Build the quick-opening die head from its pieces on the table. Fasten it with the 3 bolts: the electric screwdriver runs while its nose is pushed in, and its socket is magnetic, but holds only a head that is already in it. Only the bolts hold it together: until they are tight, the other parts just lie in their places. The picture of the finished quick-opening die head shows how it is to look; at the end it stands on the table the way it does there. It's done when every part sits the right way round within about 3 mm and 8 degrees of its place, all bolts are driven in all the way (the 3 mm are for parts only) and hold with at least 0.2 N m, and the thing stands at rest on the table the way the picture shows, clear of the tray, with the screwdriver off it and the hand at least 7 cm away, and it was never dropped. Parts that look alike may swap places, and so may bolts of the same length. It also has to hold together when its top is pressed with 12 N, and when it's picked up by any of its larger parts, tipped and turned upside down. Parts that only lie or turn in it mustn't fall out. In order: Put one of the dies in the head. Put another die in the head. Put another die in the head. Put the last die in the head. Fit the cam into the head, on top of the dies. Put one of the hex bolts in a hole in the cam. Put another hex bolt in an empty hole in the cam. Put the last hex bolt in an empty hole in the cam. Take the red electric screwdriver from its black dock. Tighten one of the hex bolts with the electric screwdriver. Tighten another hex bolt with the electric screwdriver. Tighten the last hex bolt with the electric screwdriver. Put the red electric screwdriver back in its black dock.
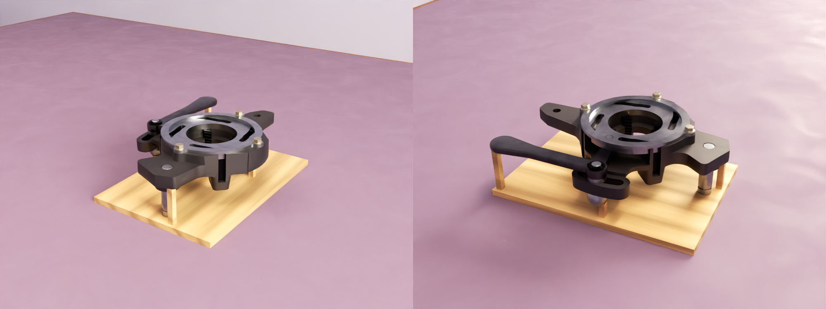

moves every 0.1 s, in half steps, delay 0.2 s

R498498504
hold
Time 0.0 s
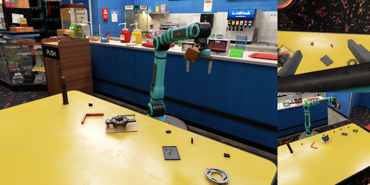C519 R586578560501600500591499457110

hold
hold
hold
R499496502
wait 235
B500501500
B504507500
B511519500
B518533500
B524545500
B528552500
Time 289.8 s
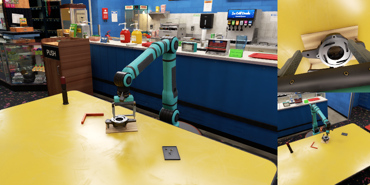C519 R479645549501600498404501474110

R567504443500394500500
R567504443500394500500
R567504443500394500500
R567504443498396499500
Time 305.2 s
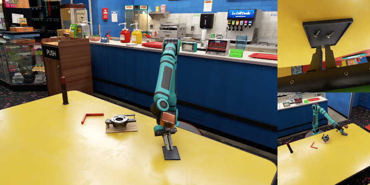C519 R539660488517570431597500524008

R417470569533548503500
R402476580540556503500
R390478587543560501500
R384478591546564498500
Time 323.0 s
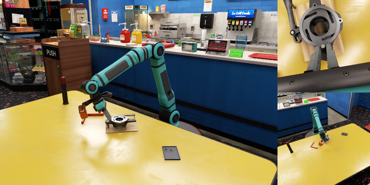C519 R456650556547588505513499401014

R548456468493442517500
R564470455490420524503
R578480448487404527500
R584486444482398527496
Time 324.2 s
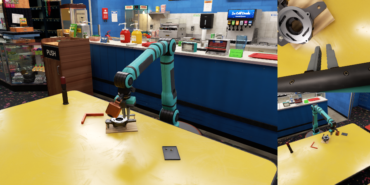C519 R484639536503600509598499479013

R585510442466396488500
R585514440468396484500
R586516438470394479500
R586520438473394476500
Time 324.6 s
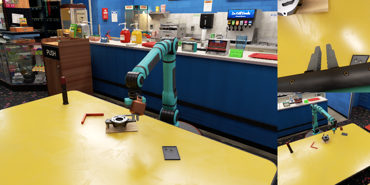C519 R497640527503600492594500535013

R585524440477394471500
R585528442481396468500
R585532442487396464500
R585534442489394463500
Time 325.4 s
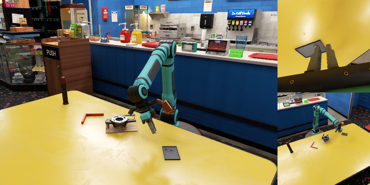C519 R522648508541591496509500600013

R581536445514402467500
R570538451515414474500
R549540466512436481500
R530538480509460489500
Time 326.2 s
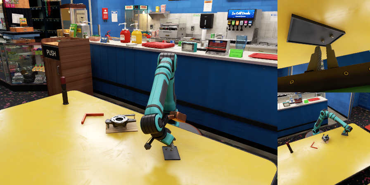C519 R542660495547576544431501573013

hold
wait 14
R500500504
R501508507
R502516510501500498500
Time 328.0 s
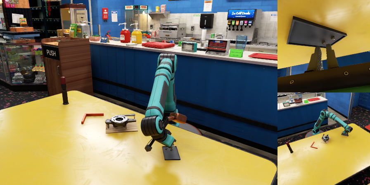C519 R542661494547576545431501572013

R504518512
R504514510
R504508510
hold
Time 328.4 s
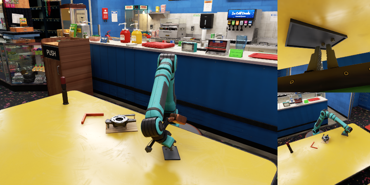C519 R542663495548576545431501572013

hold
R499498502
R499498502500500500487
hold
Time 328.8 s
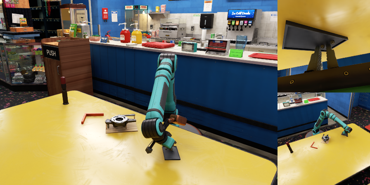C519 R543665496548575545431501572013

hold
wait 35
R499490502
R497474501
R491454505497506503500
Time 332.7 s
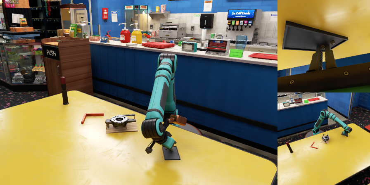C519 R543665496548575545431501572008

R477436514492520510500
R455434531486538518500
R425444549479560530500
R404458564475578539500
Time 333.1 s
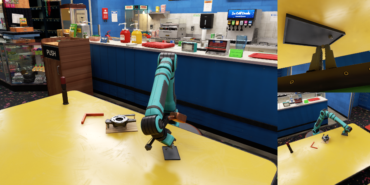C519 R542660497548576543433500574008

R392470572476590548500
R386476576480594552500
R383478579488596556500
R382476581495596559500
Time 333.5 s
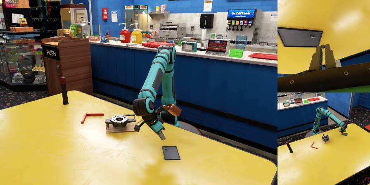C519 R530653505544588518463500593008

R379476582503596560500
R379476582510596558500
R379474578517596557500
R380474576523596553500
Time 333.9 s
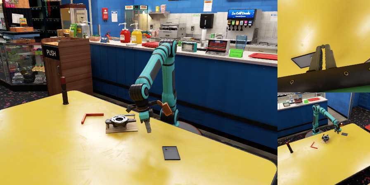C519 R512649517521598498513499599008

R382476575531594550500
R384478575537594546500
R384480575543594542500
R390484571544590535500
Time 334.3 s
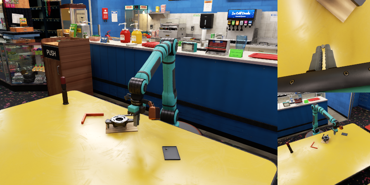C519 R494646529494600506560499580008

R407492563541578526500
R430506549534558518500
R456524532521536511500
R477530519513520505500
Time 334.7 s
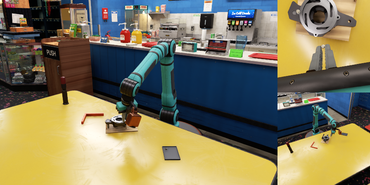C519 R477644540486594532590499543008

R492524510
hold
hold
hold
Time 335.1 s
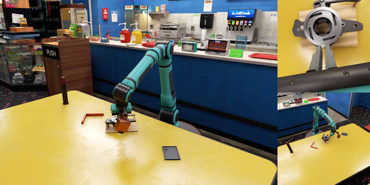C519 R472648544488589543596500527008

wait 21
R502500501
R502502501499500502500
R502504501
hold
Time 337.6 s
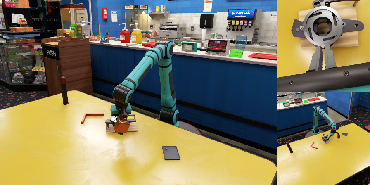C519 R472649544488589544596499527008

R500502500
hold
hold
R501502503
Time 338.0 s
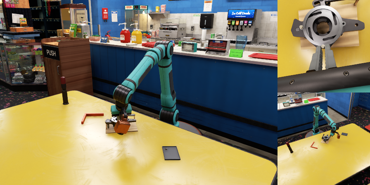C519 R472649544488589544596500527008

R500500504
hold
R500500504500500500500
R500500504504500502500
R500500504506500502500
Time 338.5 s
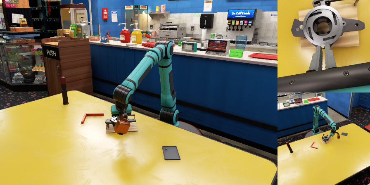C519 R472649544488589544596500527008

R501500503509500504500
R502500501510500502500
R502502501512500503500
R500504500510500502500
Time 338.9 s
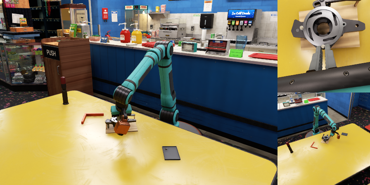C519 R471650544487588546596500527008

R502506501
R502506501504500502500
R502504501
hold
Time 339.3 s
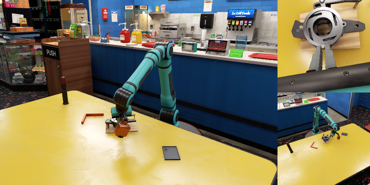C519 R471650544486585551596500527008

hold
R501502503
hold
hold
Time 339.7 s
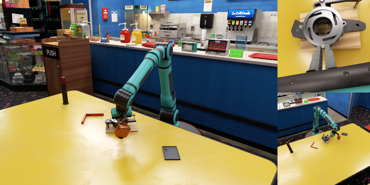C519 R471651544485585551596500527008

hold
hold
hold
hold
hold
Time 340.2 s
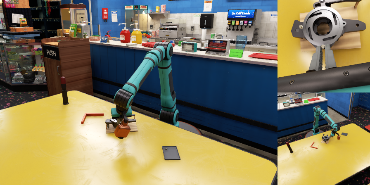C519 R471651544485585551596500527008

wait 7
R502500501496500498500
R502498501493500497500
R500496500489500495500
R500494500484500496500
R500494500486500496500
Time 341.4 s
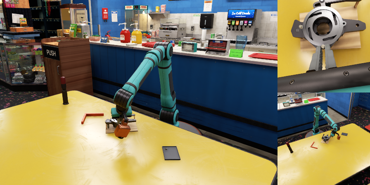C519 R472651544486585550596500527008

R500494500490500498500
hold
hold
hold
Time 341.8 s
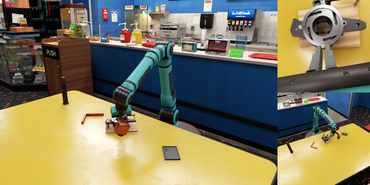C519 R471651544488589545596500527008

hold
hold
hold
hold
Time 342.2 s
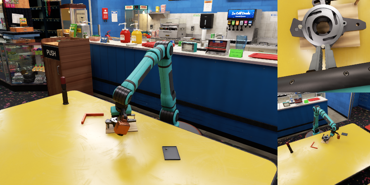C519 R471651544488589544596500527008

hold
hold
hold
hold
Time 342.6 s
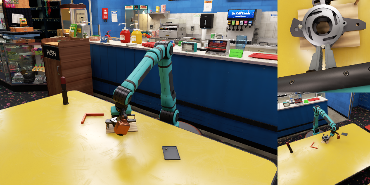C519 R471651544488589544596500527008

hold
hold
hold
hold
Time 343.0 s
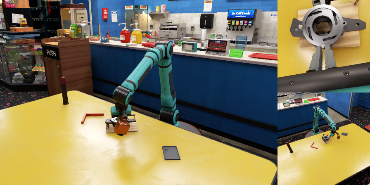C519 R471651544488589544596500527008

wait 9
R503498499
R503502499
hold
R503504499498500499500
hold
R503502499
R503500499
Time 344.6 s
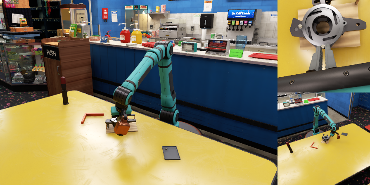C519 R471651544488589544596500527008

R502500501
hold
R501500503
hold
R498498504
R499500502
hold
R500500500
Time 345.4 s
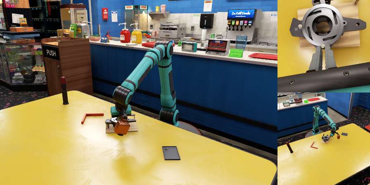C519 R471651544488589543596500527008

R503500499
hold
R504500500
R504498502
R503500503
R503500503500500500500
R500500504504500502500
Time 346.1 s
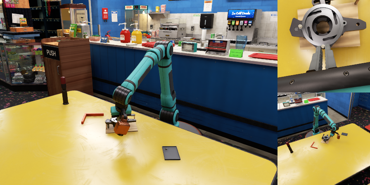C519 R471651544488589544596500527008

R501500503507500503500
R499500502509500504500
R502502501512500503500
R502502501512500503500
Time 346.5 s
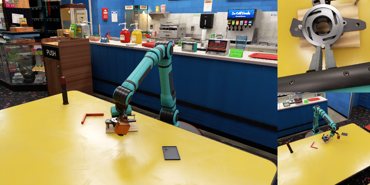C519 R471651544488589545596500527008

hold
R502500501
hold
R500500500500500500500
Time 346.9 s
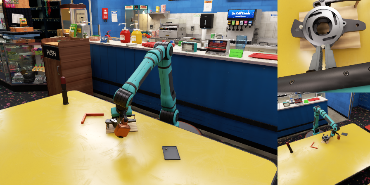C519 R472651544486585550596500527008

hold
hold
hold
hold
hold
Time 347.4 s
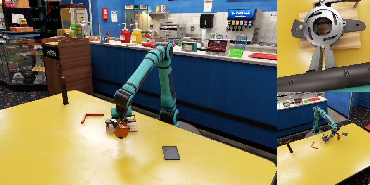C519 R471651544486585551596500527008

hold
hold
hold
hold
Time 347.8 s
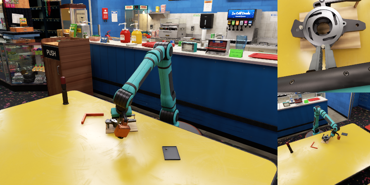C519 R471651544486585551596500527008

hold
hold
hold
hold
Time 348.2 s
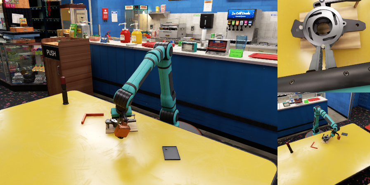C519 R471651544486585551596500527008

hold
hold
hold
R502500501500500500514
R502500501500500500506
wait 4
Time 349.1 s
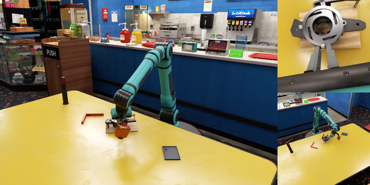C519 R472651544486585551596500527014

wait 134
R501494503
R501480503
R502464501497498501500
R509454493494490500500
